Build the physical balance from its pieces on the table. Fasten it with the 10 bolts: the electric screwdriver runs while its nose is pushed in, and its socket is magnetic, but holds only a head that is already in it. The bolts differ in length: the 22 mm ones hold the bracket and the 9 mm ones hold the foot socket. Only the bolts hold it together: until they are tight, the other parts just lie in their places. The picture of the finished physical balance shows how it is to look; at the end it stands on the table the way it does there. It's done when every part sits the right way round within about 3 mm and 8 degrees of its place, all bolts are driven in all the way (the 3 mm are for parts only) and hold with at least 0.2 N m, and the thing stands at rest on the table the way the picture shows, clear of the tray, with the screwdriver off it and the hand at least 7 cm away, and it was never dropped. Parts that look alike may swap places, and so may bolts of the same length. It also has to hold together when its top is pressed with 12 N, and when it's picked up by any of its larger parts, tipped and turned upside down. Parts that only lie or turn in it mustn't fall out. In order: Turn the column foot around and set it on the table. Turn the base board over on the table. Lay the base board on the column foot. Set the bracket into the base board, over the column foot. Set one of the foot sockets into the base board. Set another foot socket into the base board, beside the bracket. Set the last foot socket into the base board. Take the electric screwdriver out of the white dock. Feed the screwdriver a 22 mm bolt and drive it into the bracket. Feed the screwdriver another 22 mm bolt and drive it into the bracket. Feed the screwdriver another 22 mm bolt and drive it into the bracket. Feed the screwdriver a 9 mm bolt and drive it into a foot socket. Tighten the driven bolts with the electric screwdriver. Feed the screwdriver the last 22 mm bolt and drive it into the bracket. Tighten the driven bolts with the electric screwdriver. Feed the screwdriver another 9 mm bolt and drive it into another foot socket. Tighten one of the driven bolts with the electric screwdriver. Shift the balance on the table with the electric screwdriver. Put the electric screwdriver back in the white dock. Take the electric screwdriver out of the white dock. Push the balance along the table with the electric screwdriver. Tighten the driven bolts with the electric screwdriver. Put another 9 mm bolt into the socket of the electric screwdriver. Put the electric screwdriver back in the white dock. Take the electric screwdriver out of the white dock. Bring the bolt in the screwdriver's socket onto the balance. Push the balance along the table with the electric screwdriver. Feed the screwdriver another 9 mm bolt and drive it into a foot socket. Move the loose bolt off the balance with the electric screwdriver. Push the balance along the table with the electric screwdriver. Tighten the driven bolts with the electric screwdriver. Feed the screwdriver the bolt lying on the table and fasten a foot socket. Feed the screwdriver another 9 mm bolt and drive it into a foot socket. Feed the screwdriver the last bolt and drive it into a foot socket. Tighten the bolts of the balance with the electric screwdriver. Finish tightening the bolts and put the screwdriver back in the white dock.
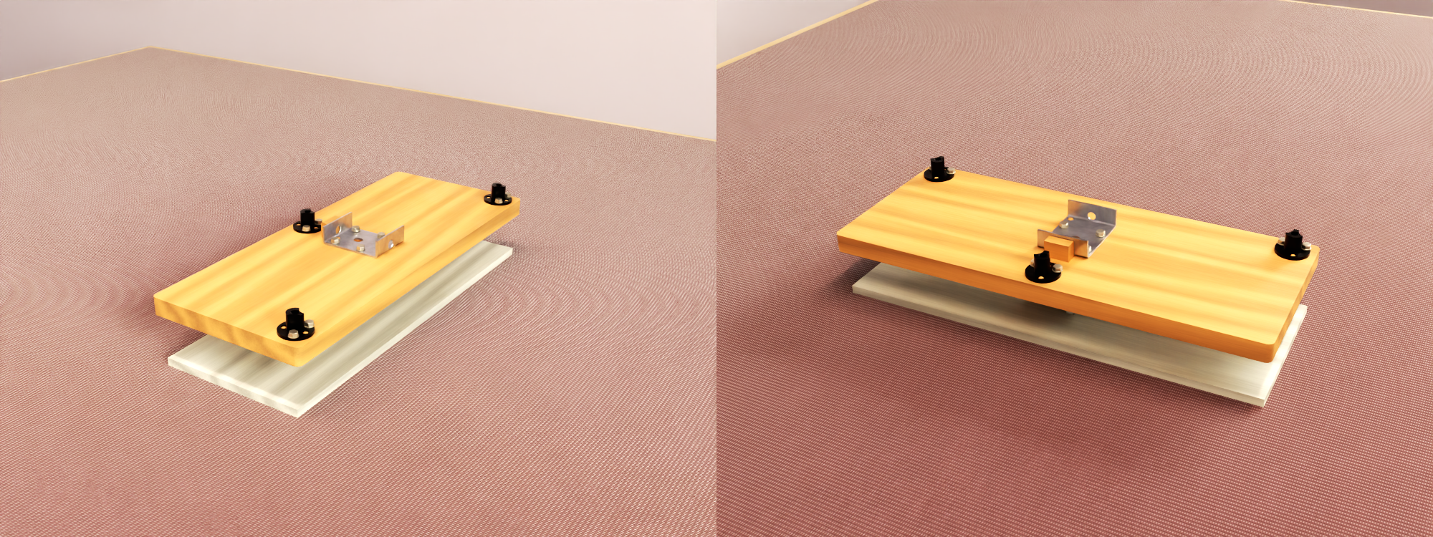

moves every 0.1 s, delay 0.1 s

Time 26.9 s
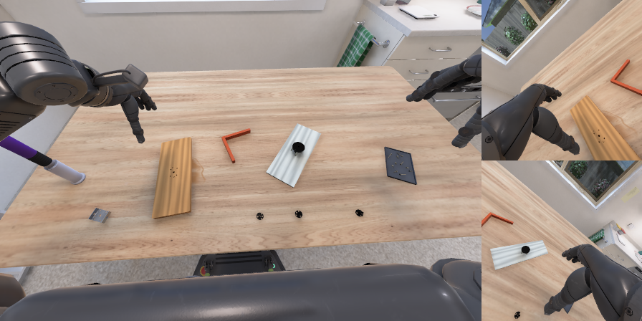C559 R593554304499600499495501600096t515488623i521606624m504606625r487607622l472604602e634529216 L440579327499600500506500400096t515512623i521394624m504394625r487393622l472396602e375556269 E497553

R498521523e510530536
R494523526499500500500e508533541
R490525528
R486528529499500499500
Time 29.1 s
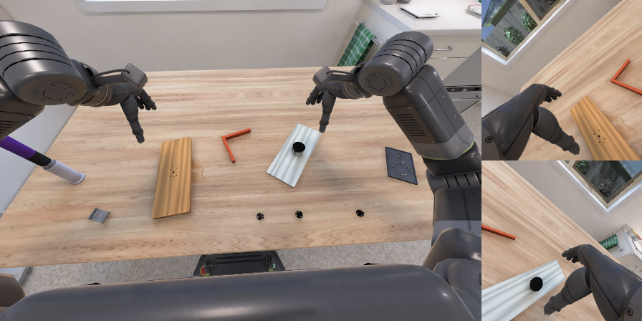C558 R558583344499600500494500600096t515488623i521606624m504606625r487607622l472604602e617575283 L439576329499600500506500400096t515512623i521394624m504394625r487393622l472396602e374553270 E497553

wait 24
Rm500499500
R500501499500501500500i500499500r500499500
R500503499500502500500
R500509499500504500500t500502501i500499500m500499500r500497500l500498501
R500514499500507500500t500507502i500497501m500497500r500495500l500495503
R500521500500510500500t500517504i500492503m500494501r500495500
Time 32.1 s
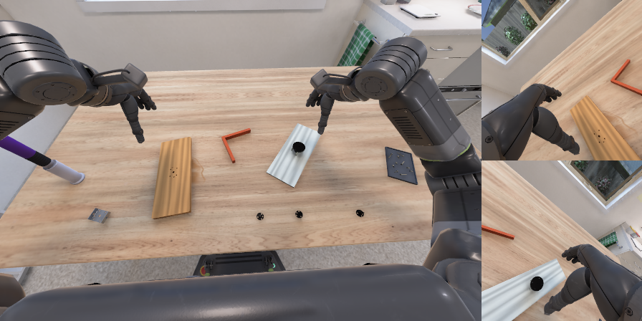C558 R558587344499600500500500600096t515490624i521604625m504604625r488603622l472602604e617576282 L439576329499600500506500400096t515512623i521394624m504394625r487393622l472396602e374553270 E497553

R500526501500512500500t500528504i499485504m500490501r500494500l500495502
R499530501500514500500t501525502i499487502
R499532501500514500500t501525500i500487502m500492500r500497500l500498501
R500532501500514500500t501510499i500494500r500497500l500499501
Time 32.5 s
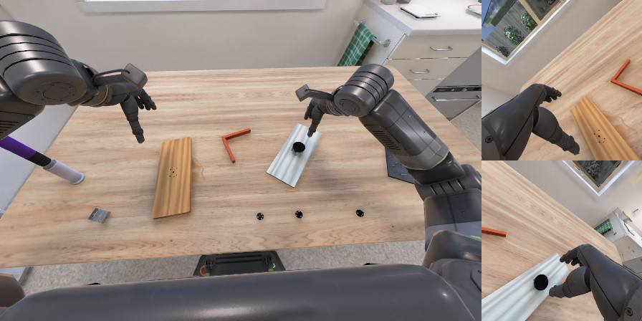C558 R558597345499600499516501599059t516518628i520588628m504595626r488597622l472597606e615580281 L439576329499600500506500400096t515512623i521394624m504394625r487393622l472396602e374553270 E497553

R500531501500514500500t501511497i500493499m500495499r500496500l500498501
R500527501500513500500t499490497i501496498m500486499r500483500l501487503
R500523500500511500500t499488498i501498498m500489500
R500516500500508500500t499482499i500504498m500498500r500495500l500495501
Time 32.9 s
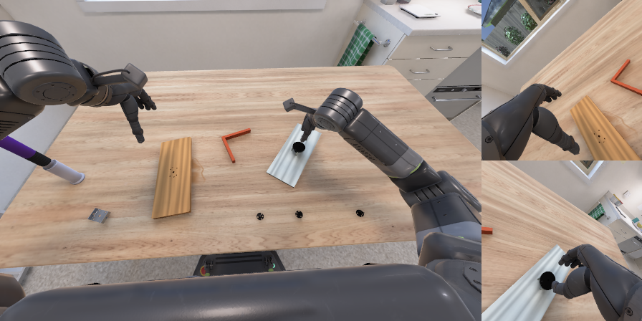C558 R558609346498600499534501594043t516523625i521580627m504583625r488585622l472588609e612587280 L439575329499600500506500400096t515512623i521394624m504394625r487393622l472396602e374553270 E497553

R499510500500505500500t499485500i500508499m500507500r500507500l500502501
R499505500500503500500
Rt500495500m500504500r500504500l501501500
Rl500502499
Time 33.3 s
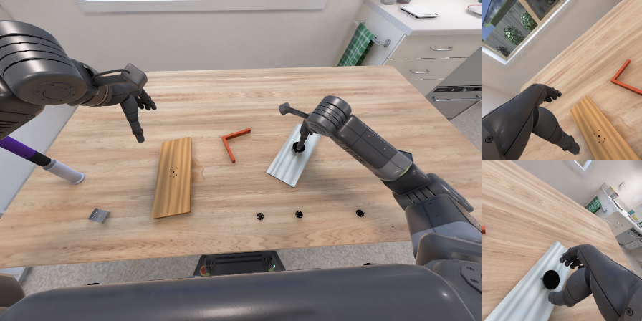C558 R558613346498600499540502591066t515506625i521587626m504587625r488589622l472589609e610590280 L439576329499600500506500400096t515512623i521394624m504394625r487393622l472396602e374553270 E497553

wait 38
R500501499
R501504499501500499500
R501510499
R502515499501500499500
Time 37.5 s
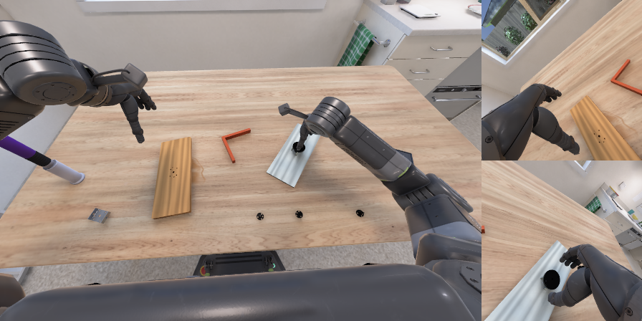C558 R558615346499600500540501591067t515506625i521588626m504588625r488589622l473587610e610590279 L439576329499600500506500400096t515512623i521394624m504394625r487393622l472396602e374553270 E497553

R502517499501500499500
R502517499
R501514499
R500512499
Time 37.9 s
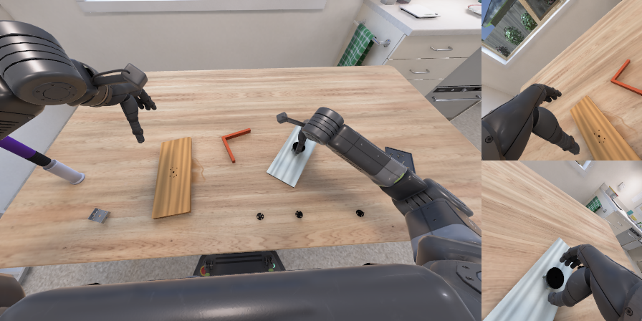C558 R559621346500600501540500592067t515506625i521588626m504588625r488589622l473587610e611592277 L439576329499600500506500400096t515512623i521394624m504394625r487393622l472396602e374553270 E497553

R500509499
R500506499
hold
hold
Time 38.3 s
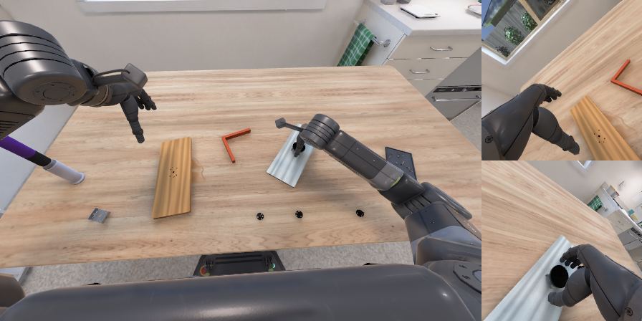C558 R559625346500600501540499592067t515506625i521588626m504588625r488589622l473587610e610593276 L439576329499600500506500400096t515512623i521394624m504394625r487393622l472396602e374553270 E497553

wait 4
R500500500
hold
hold
hold
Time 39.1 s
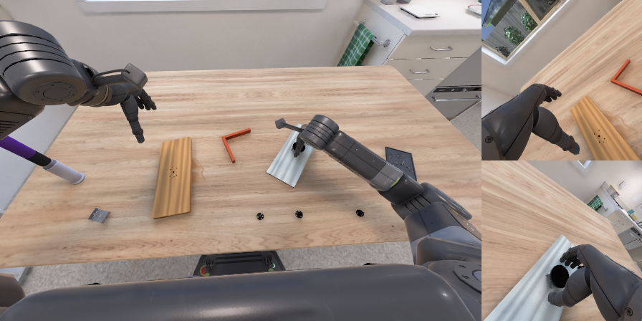C558 R559626346500600501540499591067t515506625i521588626m504588625r488589622l473587610e610594276 L439576329499600500506500400096t515512623i521394624m504394625r487393622l472396602e374553270 E497553

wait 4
Ri500501500m500499500
Rt500504500i500496500m500495500r500496500l499499499
Ri500496500l499499499
Rt500504500m500495500r500495500l499500499
Rt500504500i500496500m500495500r500495500l499502498
Rt500504500i500496500m500495500r500495500
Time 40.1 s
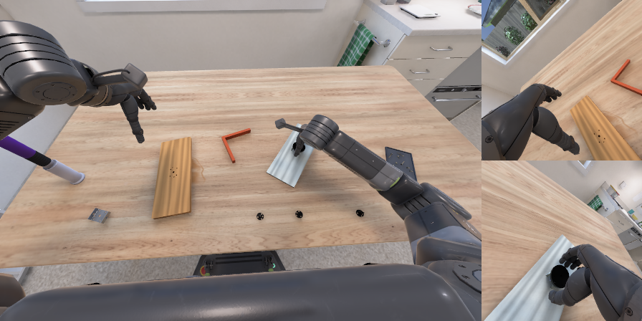C558 R559626346500600501540499591060t515509625i521584626m504583626r488585622l473583611e610594276 L439576329499600500506500400096t515512623i521394624m504394625r487393622l472396602e374553270 E497553

Rt500504500i500496500m500495500r500495500l500504499
Rt500504500i500495500m500495500r500495500l500506499
Rt500504500i500495500m500494500r500495500
Rt500504500i500495500m500500499r500495500
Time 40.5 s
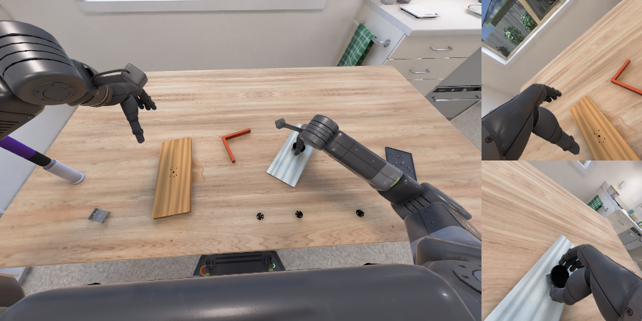C558 R559626346500600501540499591048t515514625i521578626m504577626r488577622l473589609e610594276 L439576329499600500506500400096t515512623i521394624m504394625r487393622l472396602e374553270 E497553

Rt500504500i500494500r500494500
Rt500500499i500499500m500498500r500495500
Rt500510499i500494499m500495500
Rt501520496i500489498m500493499
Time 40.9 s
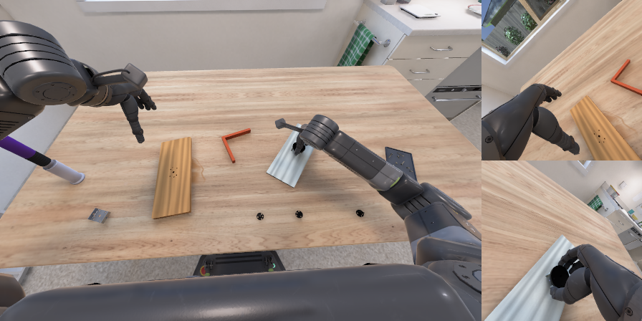C558 R559626346500600501540499591045t515516625i521576626m504577625r488571622l473587610e610594276 L439576329499600500506500400096t515512623i521394624m504394625r487393622l472396602e374553270 E497553

Rt502526494i499485497m500492498l499502499
hold
Rt502525494i499484497m501490498r500497500
R501498499
R501497499
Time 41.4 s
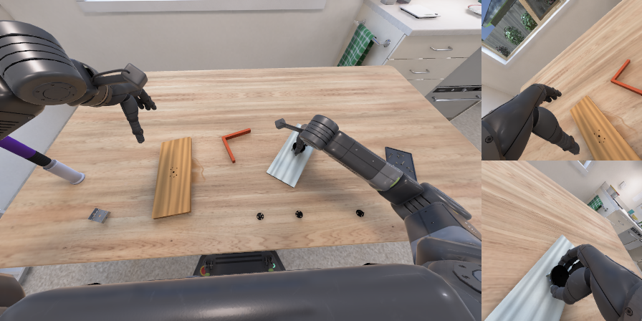C558 R559626346500600501540499592042t516519624i521575626m504575626r488569622l473585610e610594276 L439576329499600500506500400096t515512623i521394624m504394625r487393622l472396602e374553270 E497553

R500494499t501525494i499484496m500490497
R500488499
R500482500
R500478500
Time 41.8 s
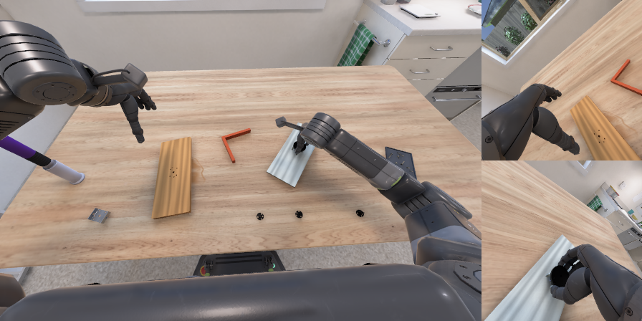C558 R559623346500600500540500591041t515518624i521574625m504575626r488567622l473585610e610593276 L439576329499600500506500400096t515512623i521394624m504394625r487393622l472396602e374553270 E497553

R500479500
R500484499
R501491499
R500496499
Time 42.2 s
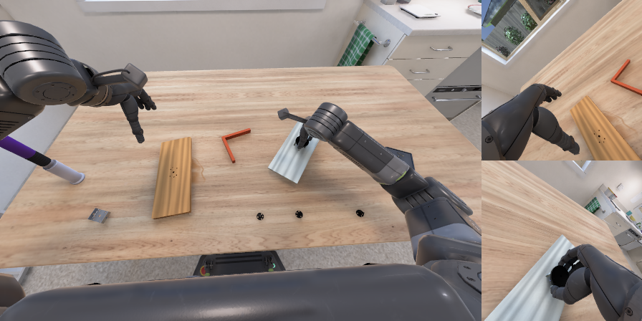C558 R559616346500600501540499592041t515518624i521574625m503575625r488567622l473585610e610591278 L439576329499600500506500400096t515512623i521394624m504394625r487393622l472396602e374553270 E497553

R500498499
hold
hold
hold
hold
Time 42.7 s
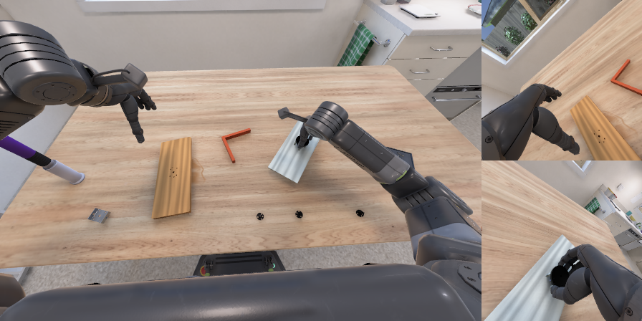C558 R559616346500600501540499592041t515518624i521574625m503575625r488567622l473586610e610591279 L439576329499600500506500400096t515512623i521394624m504394625r487393622l472396602e374553270 E497553

hold
hold
Rm501490497
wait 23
Ri499485497
hold
hold
Rm501489497
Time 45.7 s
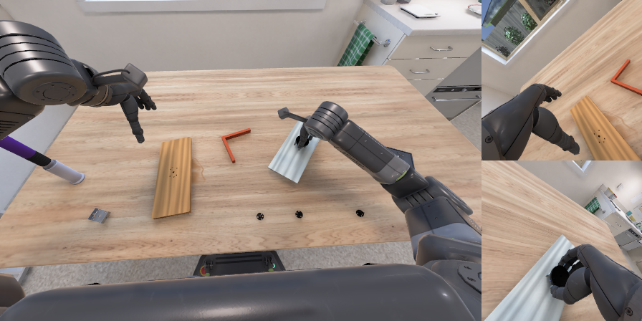C558 R559616346500600501540500592041t515518624i521575626m504575625r488567622l473587610e610591279 L439576329499600500506500400096t515512623i521394624m504394625r487393622l472396602e374553270 E497553

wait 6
R500498499500498500500
R501498500500496500500
R502499501500491500500
R502499502500486500500e513490492
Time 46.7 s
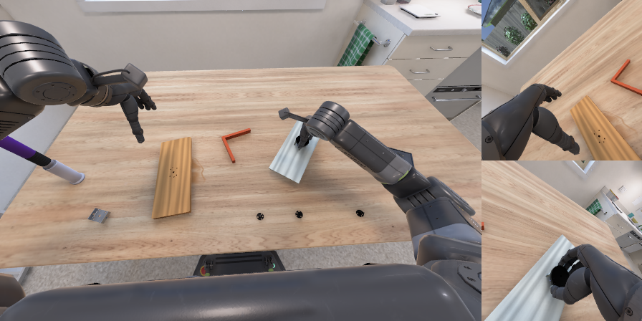C558 R559616346500600500537500593041t515518624i521575626m504575625r488567622l472587610e611591278 L439576329499600500506500400096t515512623i521394624m504394625r487393622l472396602e374553270 E497553

R502499503500481500500
R503498504501478500500
R504499503501477500500
R504498504500476500500
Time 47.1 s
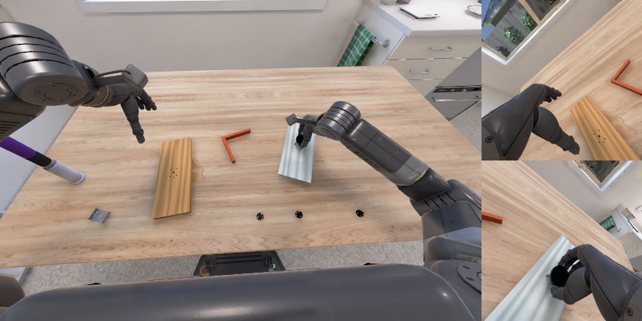C558 R560617348500600501506499600041t515518624i521575626m504575625r488567622l472588610e618586273 L439576330499600500506500400096t515512623i521394624m504394625r487393622l472396602e374553270 E497553

R503498504500476500500
R502498504500476501500
R502498504501476501500
R503499505501476500500
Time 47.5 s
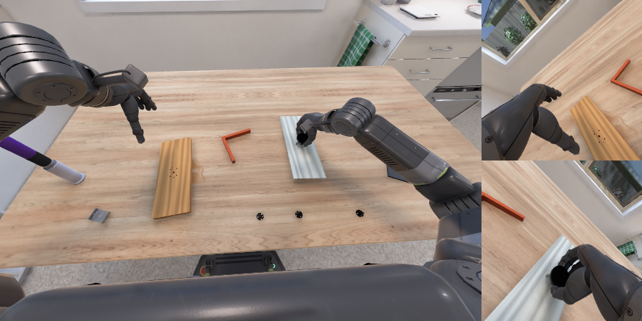C558 R561616350500600501473499596041t515518624i521575626m504575625r488567622l472588610e622581270 L439576330499600500506500400096t515512623i521394624m504394625r487393622l472396602e374553270 E497553

R502499505500477500500m500489496
R502499504500477500500
R502498504500476500500
R502498504500476500500i500485497
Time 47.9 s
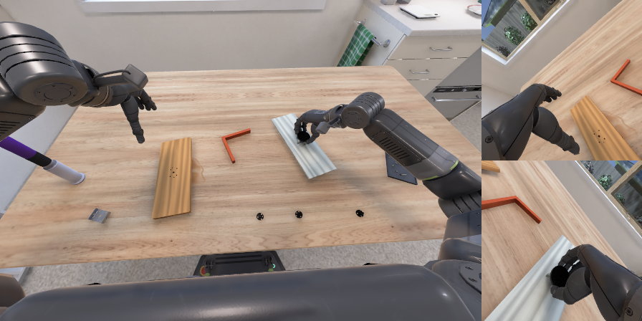C558 R562617352500600500446499584041t515518624i521575626m503575625r488567622l472588610e623579271 L439576330499600500506500400096t515512623i521394624m504394625r487393622l472396602e374553270 E497553

R502498505500476500500
R502499505500476500500
R503499505500476500500
R503499504500476500500
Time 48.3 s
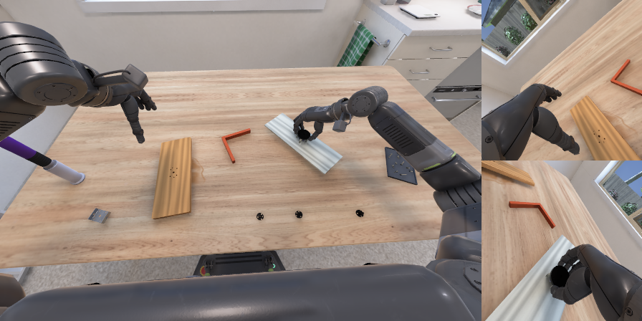C558 R562617354499600500422499562041t515518624i521574626m503575625r488567622l472588610e621579274 L439576330499600500506500400096t515512623i521394624m504394625r487393622l472396602e374553270 E497553

R503498504501476500500
R503498504501476500500
R503498504500476500500m501489497
R502499504500476500500
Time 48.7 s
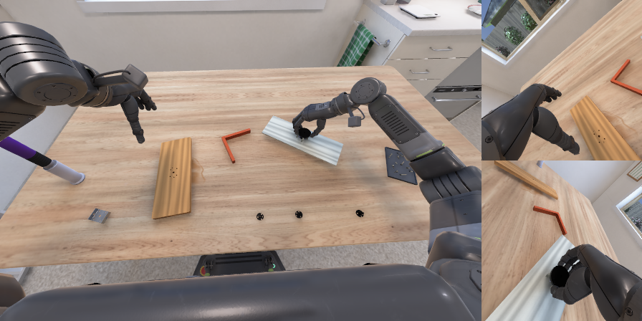C558 R564617356499600500405499533041t515518624i521574626m503575625r488567622l472588610e617579279 L439576329499600500506500400096t515512623i521394624m504394625r487393622l472396602e374553270 E497553

R502499504500476499500
R502499504500477499500
R502500504500478500500
R502503504500479500500
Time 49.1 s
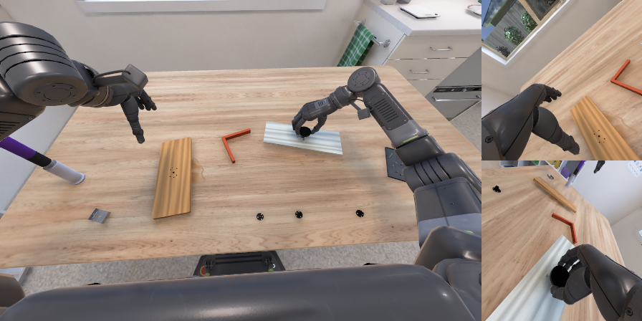C558 R565617358499600500400499500041t515518624i522574626m504575625r488567622l472588610e611579287 L439576329499600500506500400096t515512623i521394624m504394625r487393622l472396602e374553270 E497553

R502508503500483499500
R501512501500488499500
R500514500500494500500
R500514500500498500500
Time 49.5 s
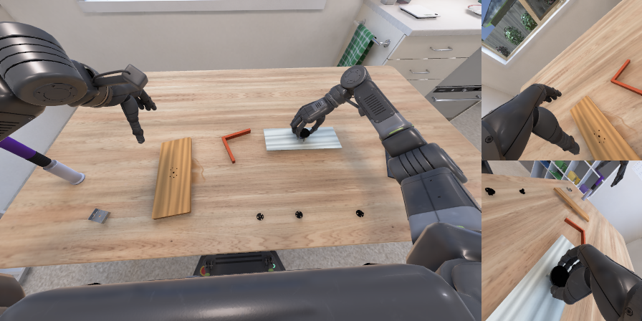C558 R565622359499600500402499478041t515518624i522574626m504575625r488567622l472588610e604579294 L439576329499600500506500400096t515512623i521394624m504394625r487393622l472396602e374553270 E497553

R500511499
R500506499
R500502499
R500501499
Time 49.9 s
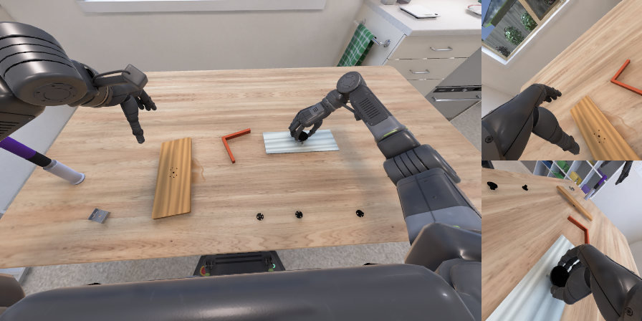C558 R565626359499600500402499478041t515518624i522574626m504575625r488567622l472588610e603580294 L439576329499600500506500400096t515512623i521394624m504394625r487393622l472396602e374553270 E497553

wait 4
Rt502525494
R500500499500499500500t501519496i499489498m501492498
Rt500507499i500496499m500497499l500501500
Rt500499500i500501500m500501500r500501500
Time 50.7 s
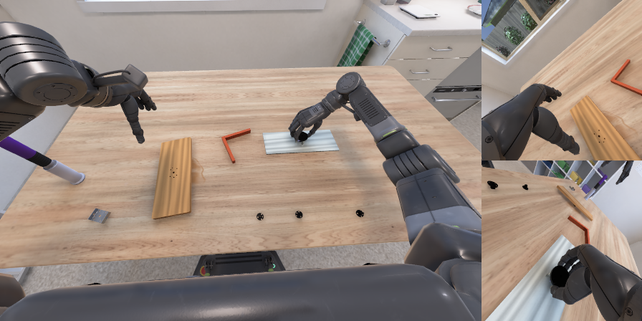C558 R565626359499600500403499477042t515518624i521574626m504575625r488567622l472588610e603580294 L439576329499600500506500400096t515512623i521394624m504394625r487393622l472396602e374553270 E497553

Rt500499500i500501500m500501500r500502500l500501500
Rt500499500i500502500m500502500r500503500l500502499
Rt500498500i500502500m500502500r500503500l500502499
Rt500495500i500506500m500505500r500507500l500506498
Rt500490500i500510500m500510500r500516500l500510496
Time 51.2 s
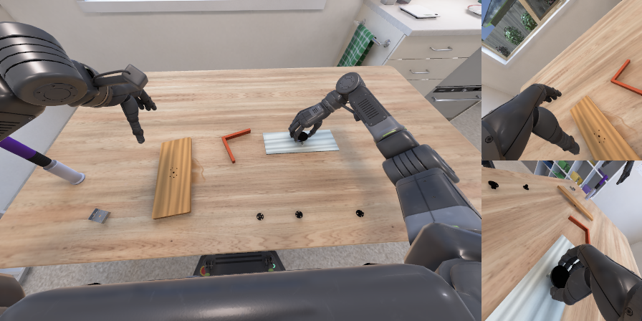C558 R565626359499600499403499477047t515515624i522577626m504578625r488570622l473587610e603580294 L439576329499600500506500400096t515512623i521394624m504394625r487393622l472396602e374553270 E497553

R500498499r500516500
Rt500495500l499507497
Ri499502500l499504498
Rl499502499
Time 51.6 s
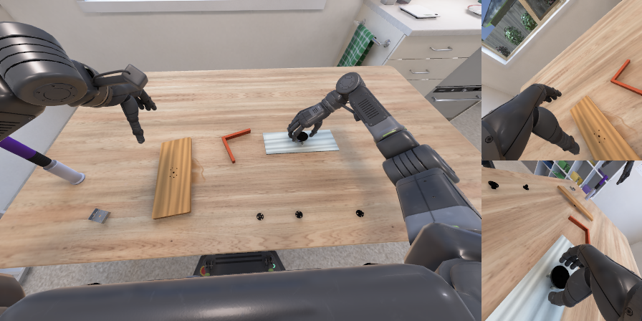C558 R565626359499600500403499477066t515506624i522587626m504587625r488587622l473595607e603580294 L439576329499600500506500400096t515512623i521394624m504394625r487393622l472396602e374553270 E497553

Rl500499500
R501495499l500499500
R501491499l499500500
R500483499l499500500e505492501
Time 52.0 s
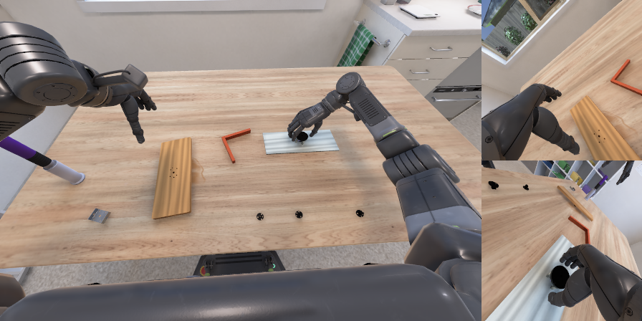C558 R566626359499600499403499477067t515506624i521588626m504587625r488588622l473593608e603580294 L439576329499600500506500400096t515512623i521394624m504394625r487393622l472396602e374553270 E497553

R500478499l499500500
R500474499l500499500
R500474499
R500479499
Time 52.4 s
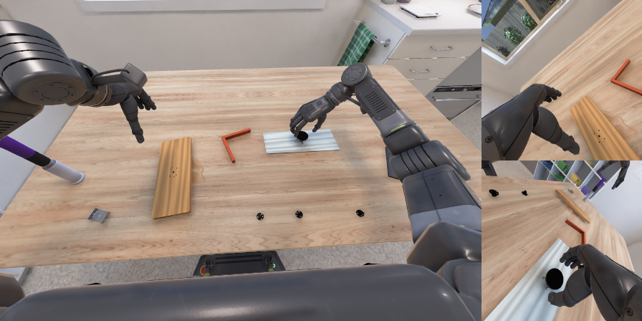C558 R566618359499600500403499477067t515506624i521588626m504587625r488588622l473589609e605576294 L439575329499600500506500400096t515512623i521394624m504394625r487393622l472396602e374552270 E497553

R501486499
Rl499503499
hold
R500499499
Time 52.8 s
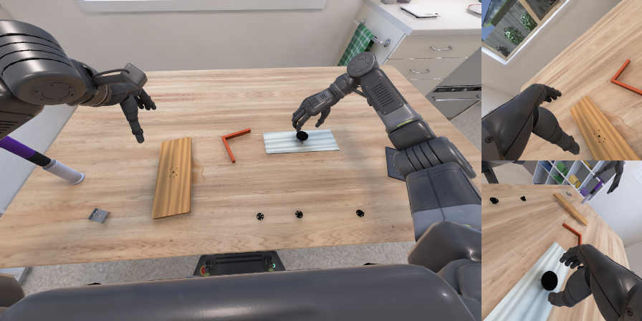C558 R566612359499600500403499477067t515506624i521588626m504587625r488588622l474587610e605574295 L439575329499600500506500400096t515512623i521394624m504394625r487393622l472396602e374553270 E497553

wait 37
Lt500501499i500498499
Lt500508497i500491496m500495498r500498499l500499500
Lt499515492i500484491m500490494r500492495l499495497
Lt500520487i500479485m500482487r500483489l499489492
